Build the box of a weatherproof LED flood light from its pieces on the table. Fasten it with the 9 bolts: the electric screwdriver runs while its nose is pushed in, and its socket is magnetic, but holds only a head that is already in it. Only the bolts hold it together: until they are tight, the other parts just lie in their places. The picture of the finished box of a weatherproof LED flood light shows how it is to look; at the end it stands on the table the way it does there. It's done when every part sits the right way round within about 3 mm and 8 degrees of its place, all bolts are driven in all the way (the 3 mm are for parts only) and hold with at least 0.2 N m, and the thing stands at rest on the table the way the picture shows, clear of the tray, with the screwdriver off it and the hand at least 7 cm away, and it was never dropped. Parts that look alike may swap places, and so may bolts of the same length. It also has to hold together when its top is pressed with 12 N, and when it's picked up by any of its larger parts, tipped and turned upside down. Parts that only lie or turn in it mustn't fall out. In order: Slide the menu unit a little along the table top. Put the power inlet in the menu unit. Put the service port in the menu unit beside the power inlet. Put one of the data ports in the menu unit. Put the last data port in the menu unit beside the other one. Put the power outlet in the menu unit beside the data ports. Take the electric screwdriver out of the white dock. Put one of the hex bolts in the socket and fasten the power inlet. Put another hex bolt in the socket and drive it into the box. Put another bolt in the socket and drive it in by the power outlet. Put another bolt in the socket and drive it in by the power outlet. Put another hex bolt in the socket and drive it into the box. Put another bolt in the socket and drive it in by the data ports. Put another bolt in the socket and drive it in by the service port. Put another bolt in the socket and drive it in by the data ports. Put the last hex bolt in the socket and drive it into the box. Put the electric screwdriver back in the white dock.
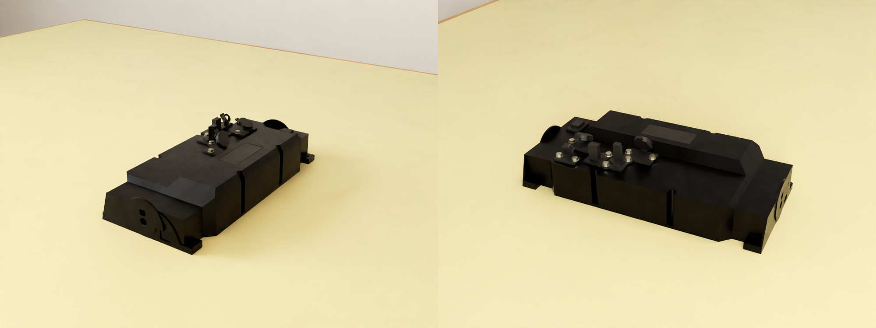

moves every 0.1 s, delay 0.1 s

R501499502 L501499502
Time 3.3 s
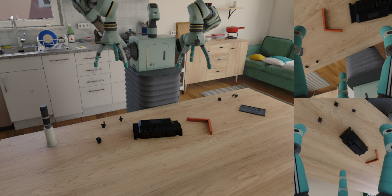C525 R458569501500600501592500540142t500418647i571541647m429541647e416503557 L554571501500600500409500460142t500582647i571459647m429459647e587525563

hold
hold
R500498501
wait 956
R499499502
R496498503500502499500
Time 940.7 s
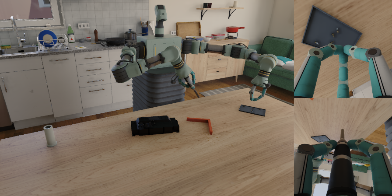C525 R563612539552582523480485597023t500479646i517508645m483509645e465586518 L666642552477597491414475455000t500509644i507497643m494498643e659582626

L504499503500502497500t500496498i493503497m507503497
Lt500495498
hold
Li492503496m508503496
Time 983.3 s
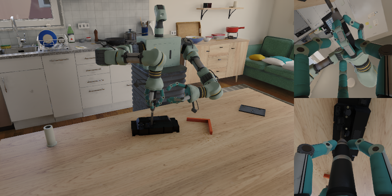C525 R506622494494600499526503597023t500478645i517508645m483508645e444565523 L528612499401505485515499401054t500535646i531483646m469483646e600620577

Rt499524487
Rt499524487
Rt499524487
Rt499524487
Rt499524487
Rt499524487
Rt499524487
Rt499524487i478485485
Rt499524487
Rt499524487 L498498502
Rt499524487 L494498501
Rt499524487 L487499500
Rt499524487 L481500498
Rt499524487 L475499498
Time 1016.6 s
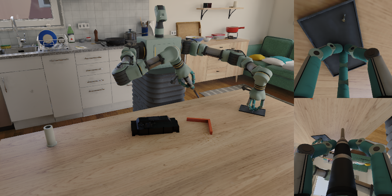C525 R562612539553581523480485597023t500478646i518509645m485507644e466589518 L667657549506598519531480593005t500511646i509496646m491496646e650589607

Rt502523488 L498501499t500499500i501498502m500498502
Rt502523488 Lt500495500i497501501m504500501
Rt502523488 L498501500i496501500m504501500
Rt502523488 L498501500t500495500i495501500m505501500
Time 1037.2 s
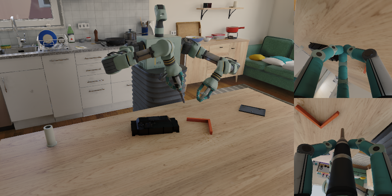C525 R542608522536592517478491597023t500478646i518508645m485507644e453574520 L580640549443579477575562523000t500508647i505496646m495497646e650609619

R454500465498514514500t502523488 L461479462476526509500t500504500m495497501
R455501465498515514500t502524488 L461479462474525509500t500507500i507497500m493496500
R457501465497515514500t502523488m515488490 L461480463473524509500t500504500i504498500m496498500
R458500464496515514500t502523488 L462480463472523509500t500507500i506497500m494496500
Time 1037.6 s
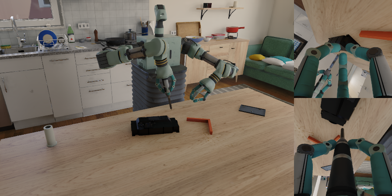C525 R524609507521597510499490600023t500478646i518508645m485507644e446568522 L566632535427565479568570479014t500515646i513492647m487493647e642612607

R459499464496514513500t502523488 L462480463471521510500t500504500m496498500
R462501467496514512500t502523488 L461480462470520510500t500506500i506496500m494497500
R466504472496512510500t502523488 L460481461469518510500
R476509481497509508500t502523488m515489490 L460481460468517510500t500506500i506497500m494496500
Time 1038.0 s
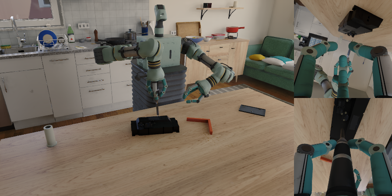C525 R509610494507600504517495598023t500478646i518508645m484507644e443564523 L552626521415549481550563440027t500522646i519489646m482489646e631615595

R484511488497505505500t502523488 L460481460467515510500i504498500m496497500
R493511495t502523488 L461480462466513510500t500506500i506497500m494496500
R498507499499501501500t502523488 L461480464466511511500m496498500
R501503501t502523488 L463479466467509511500t500507500i506496500m494497500
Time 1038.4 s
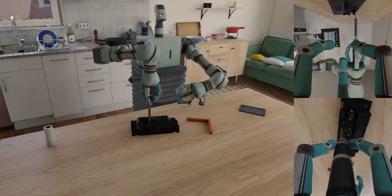C525 R502614488500600501525499597023t500478646i518508645m484507644e441564524 L538619507407531483529539413040t500528646i524486646m476486646e615616583

Rt502524488 L466481469469507510500
Rt502524488 L473485476475505507500i503498500
Rt502523488 L481490484483503505500
Rt502523488 L490494492491501503500
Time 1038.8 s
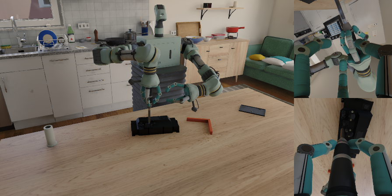C525 R502616488500600500526500597023t500478646i518508645m484507644e441565524 L526612496402514485516508402053t500535646i530483647m470483646e599613574

Rt502523488
Rt502524488
Rt502524488
Rt502523488
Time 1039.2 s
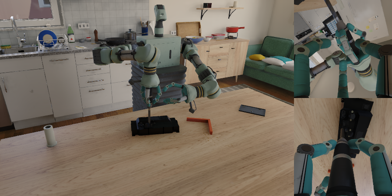C525 R502616488500600500526500597023t500478646i518508645m484507644e441565524 L523611493402510485515501401053t500535646i530482647m470483646e594612571

Rt502523488
Rt502523488
Rt502524488
Rt502524487
Rt502523488
Rt502523488
Rt502523488
Rt502524488
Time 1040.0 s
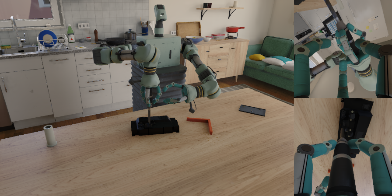C525 R502616488500600500526500597023t500478646i518508645m484507644e441565524 L523611493402510485515501401053t500535646i530482647m470483646e595612572

Rt502524487
Rt502523488
Rt502523488
Rt502523488
Rt502524487
Rt502524487
Rt502523488
Rt502523488
Rt502523488
Rt502524487
Rt502524487
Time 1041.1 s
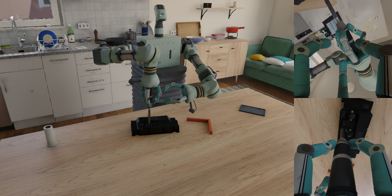C525 R502616488500600500526500597023t500478646i518508645m484507644e441565524 L523611493402510485515501401053t500535646i530482647m470483646e595612572

Rt502523488
Rt502523488
Rt502523488
Rt502524487
Rt502524487
Rt502523488
Rt502523488
Rt502523488
Rt502524487
Rt502524487
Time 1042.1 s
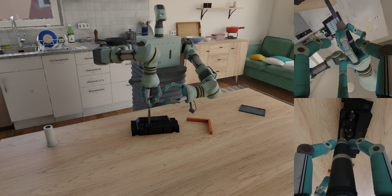C525 R502616488500600500526500597023t500478646i518508645m484507644e441565524 L523611493402510485515501401053t500535646i530482647m470483646e595612572

Rt502523488
Rt502523488
Rt502523488
Rt502524487
Rt502524487
Rt502524488
Rt502523488
Rt502523488
Rt502523488
Rt502524487
Rt502524487
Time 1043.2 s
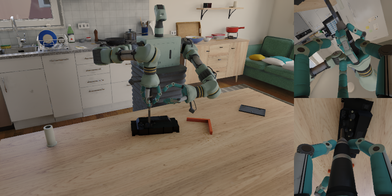C525 R502616488500600500526500597023t500478646i518508645m484507644e441565524 L523611493402510485515501401053t500535646i530482647m470483646e595612572

Rt502524488
Rt502523488
Rt502523488
Rt502524488
Rt502524487i475480481
R500498502t502524487
R499500502t502523488
R498502502t502523488
R499503502t502524487
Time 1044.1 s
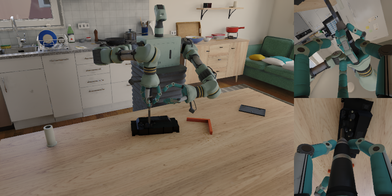C525 R502616488500600500526500597023t500478646i518508645m484507644e441565524 L523611493402510485515501401053t500535646i530482647m470483646e595612572

R500504502t502524487
R500504502t502524487
R500504502t502523488
R500503502t502523488
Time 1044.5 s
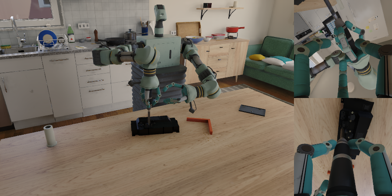C525 R501618489500600500526500597023t500478646i518508645m484507644e441566524 L523611493402510485515501401053t500535646i530482647m470483646e595612572

R500502502t502524487
R500501502t502524487
R500500502t502524487
Rt502523488
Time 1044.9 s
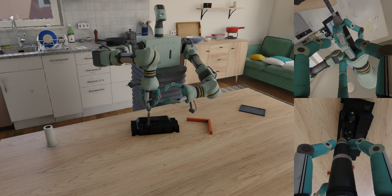C525 R501620489500600500526500597023t500478646i518508645m484507644e440567524 L523611493402510485515501401053t500535646i530482647m470483646e595612572

Rt502523488
R501498501t502524487
Rt502524487
Rt502524487
Rt502523488
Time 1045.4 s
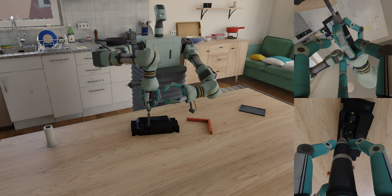C525 R501620489500600500526500597023t500478646i518508645m484507644e440567524 L523611493402510485515501401053t500535646i530482647m470483646e595612572

Rt502523488
Rt502524487
Rt502524487
R501497502t502524487m516490490
Rt502523488
Rt502523488
Rt502524487
Rt502524487
Rt502524487
Rt502524487
Rt502524487
R501500501t502524487
R501503501t502524487
R501504501t502524487
Rt502523488
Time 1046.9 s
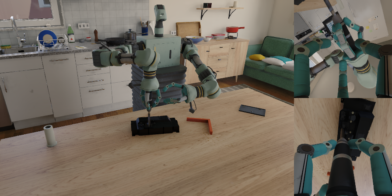C525 R502621489500600500526500597023t500478646i518508645m485507644e441568524 L523611493402510485515501401053t500535646i530482647m470483646e595612572

R500500502t502524487
Rt502524487
R500499502t502524487
R501499502t502523488
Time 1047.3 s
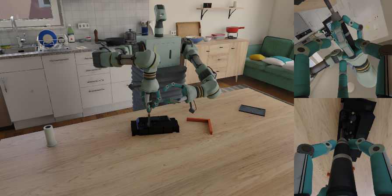C525 R502622488500600500526500597023t500478646i518508645m484507644e440568524 L523611493402510485515501401053t500535646i530482647m470483646e595612572

R501500502t502523488
Rt502523488
R500498501t502523488
Rt502523488
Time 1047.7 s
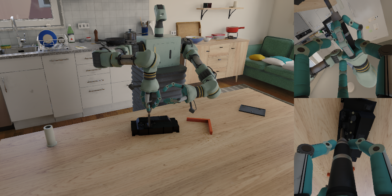C525 R502622489500600500526500597023t500478646i518508645m485507644e440568524 L523611493402510485515501401053t500535646i530482647m470483646e595612572

Rt502524487
Rt502524487
Rt502524487
R501498502t502524487
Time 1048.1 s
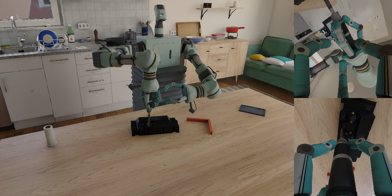C525 R502622488500600500526500597023t500478646i518508645m484507644e441568524 L523611493402510485515501401053t500535646i530482647m470483646e594612572

Rt502523488
Rt502523488
Rt502523488
Rt502524487
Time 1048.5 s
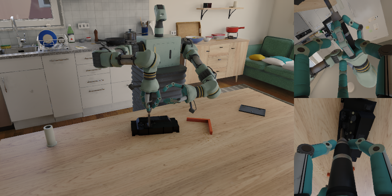C525 R502622489500600500526500597023t500478646i518508645m485507644e441568524 L523611493402510485515501401053t500535646i530482647m470483646e595612572

Rt502524487
Rt502523488
Rt502523488
Rt502523488
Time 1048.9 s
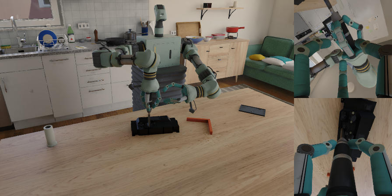C525 R502622489500600500526500597023t500478646i518508645m485507644e441568524 L523611493402510485515501401053t500535646i530482647m470483646e595612572

Rt502524487
Rt502524487
R500498502t502523488 L499498502
Rt502523488 L496498502
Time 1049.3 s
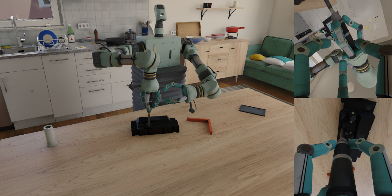C525 R502622489500600500526500597023t500478646i518508645m485507644e441568524 L523611493402510485515501401053t500535646i530482647m470483646e595612572

Rt502523488 L491499502
Rt502523488 L484500501
Rt502524487 L477500500
Rt502524487 L471501499
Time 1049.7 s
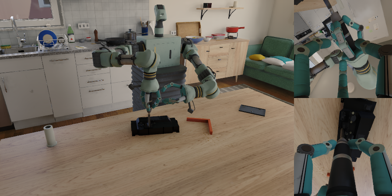C525 R502622489500600500526500597023t500478646i518508645m485507644e440568524 L521611493402510485515501401053t500535646i530482647m470483646e593612571

Rt502523488 L469501498
Rt502523488 L469502498
Rt502523488 L472501498
Rt502524487 L477500499
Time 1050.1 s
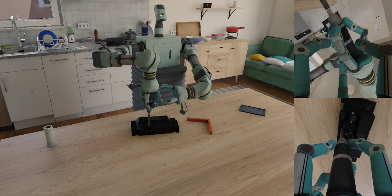C525 R501622489500600500526500597023t500478646i518508645m484507644e440568524 L510612491402510485515501401053t500535646i530482647m470483646e585611569

Rt502524487 L483499500
Rt502523488 L488499501
Rt502523488 L493499501
Rt502523488
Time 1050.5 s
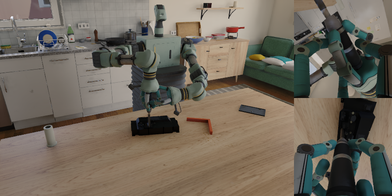C525 R501622489500600500526500597023t500478646i518508645m484507644e440568524 L503613490402510485515501401053t500535646i530482647m470483646e580610568

Rt502523488
Rt502524488
Rt502524487 Lt500499500i499501500
Rt502523488 L500498503t500493498i491506497m509505497
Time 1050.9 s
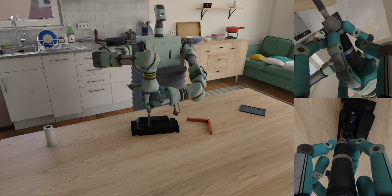C525 R501622489500600500526500597023t500478646i518508645m485507644e440568524 L502613490402510485515501401053t500535646i530482647m470483646e579609568

Rt502523488 Lt500484495i480512492m520512492
Rt502523488 L500499503t500476490i470517485m529517485
Rt502523488 Lt500502502i505497503m496498503
Rt502523488 Lt500504502i513495505m487496505
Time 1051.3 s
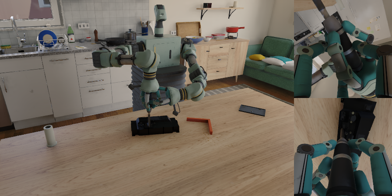C525 R502622489500600500526500597023t500478646i518508645m484507644e440568524 L502613490402510485515501401030t500528645i516488642m484488642e579609568

Rt502523488 Lt500498500i505502503m495502503
Rt502523488 Lt500487495i486510493m513511494
Rt502523488 Lt500477490i470518483m529517484
Rt502524487 L500498503t500477490m527517484
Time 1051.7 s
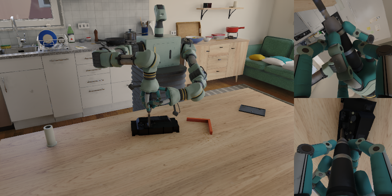C525 R502622489500600500526500597023t500478646i518508645m484507644e440568524 L502613490402510485515501401036t500529646i521488645m479487645e579610568

Rt502524487 Lt500475489i483515489m520516487
Rt502523488 L500498502t500473488i490516492m509515493
Rt502523488 L499498502i493517493m506516494
Rt502523488 Lt500475489i493518492m506518493
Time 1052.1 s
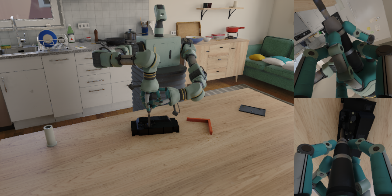C525 R501622489500600500526500597023t500478646i518508645m484507644e441568524 L502613490402510485515501401020t500528645i507489641m493489641e579610568

Rt502523488 Lt500476489i494519491
Rt502523488 Li495519492m505519492
Rt502523488 Li495520492m504519493
Rt502523488 Li496520493m503519493
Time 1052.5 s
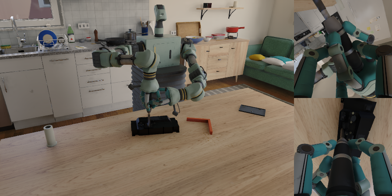C525 R501622488500600500526500597023t500478646i518508645m484507644e440568524 L502613490402510485515501401020t500528645i507489642m493489641e579609568

Rt502523488 Li497520492m503520493
Rt502523488 Li498521493m502520494
Rt502523488 Lt500475488i499521493m501520494
Rt502523488 Lt500474488m500520494
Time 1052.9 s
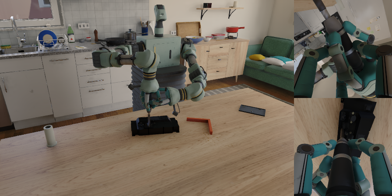C525 R501622488500600501526499597023t500478646i518508645m484507644e440568524 L502613490402510485515501401020t500529646i507490642m493490641e579609568

Rt502523488 Li500521494m499520494
R501499502t502523488 L499499502i501521494
R501500503t502523488 L499500502m498521495
R501501503t502523488 L499501502
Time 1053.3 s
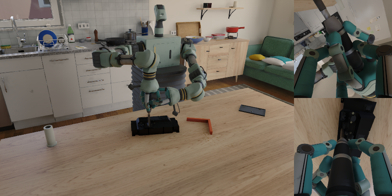C525 R501622488500600501526499597023t500478646i518508645m484507644e440568524 L502613490402510485515501401020t500529646i507490642m493490641e579609568

R501502502t502523488 L499502502
R501503502t502523488 Li502521494
Rt502523488 L499502502t500473487
Rt502523488
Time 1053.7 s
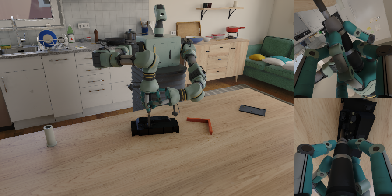C525 R501622488500600500526500597023t500478646i518508645m484507644e440569524 L502614490402510485515501401020t500529646i507490642m492490642e578610568

Rt502523488 Li502521495
Rt502523488 L500501502
Rt502523488
R502501503t502523488
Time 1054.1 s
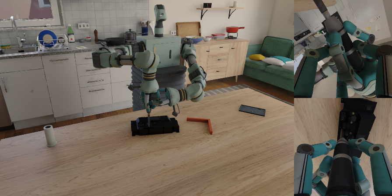C525 R501623488500600500526500597023t500478646i518508645m484507644e440569524 L502614490402510485515500401020t500529646i507490642m492490642e578610568

R502502503t502523488
Rt502523488 L499501501i503520495
Rt502523488
R501501502t502523488
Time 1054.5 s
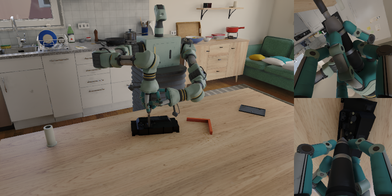C525 R501623488500600500526500597023t500478646i518508645m485507644e440569524 L502614490402510485515500401020t500529646i507490642m492490642e578610568

Rt502523488 L499500502
R501501503t502523488
Rt502523488 L500501502t500472486
Rt502523488
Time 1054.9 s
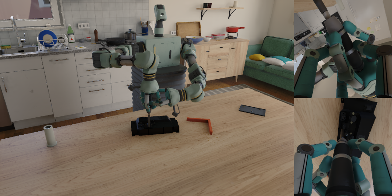C525 R501623488500600500526499597023t500478646i518508645m485507644e440569524 L502615490402510485515500401020t500530646i507490642m492491642e578610568

Rt502523488
Rt502523488
Rt502523488 Li504520495
Rt502523488
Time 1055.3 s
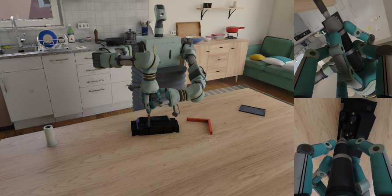C525 R501623488500600500526500597023t500478646i518508645m485507644e440569524 L502615490402510485515500401020t500529645i507490642m492490642e578610568

R501501502t502523488
Rt502523488 Lm498520495
Rt502523488
Rt502523488
